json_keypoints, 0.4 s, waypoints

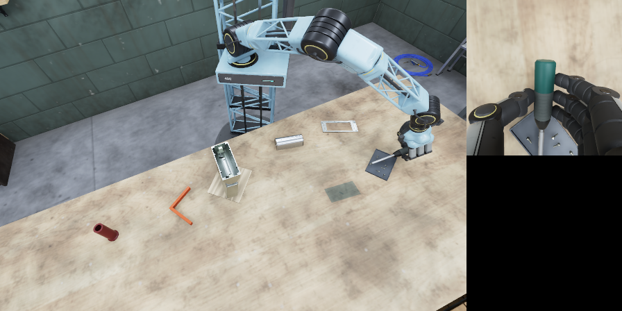R 368 811 65, -12 28 -95, 91 42 1, 25, tips 0 -26 176, 30 23 178, 0 23 178, -30 23 178. Base. Camera 1110 251 970, -53 -20 -82, -21 97 -10
{"arm": {"points": [382.4, 776.5, 178.9, 347.1, 801.1, 64.6, 388.0, 820.2, 65.0], "thumb": [0.0, -25.9, 175.5], "index": [30.3, 22.6, 178.1], "middle": [0.0, 22.5, 178.2], "ring": [-30.3, 22.5, 177.9]}, "base": [0.0, 0.0, 0.000]}

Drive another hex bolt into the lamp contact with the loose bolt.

{"arm": {"points": [380.6, 754.0, 179.2, 346.3, 774.8, 65.0, 370.6, 793.1, 65.1], "thumb": [0.0, -1.7, 165.4], "index": [30.3, 8.8, 173.9], "middle": [0.0, 7.7, 173.3], "ring": [-30.3, 7.7, 172.9]}}
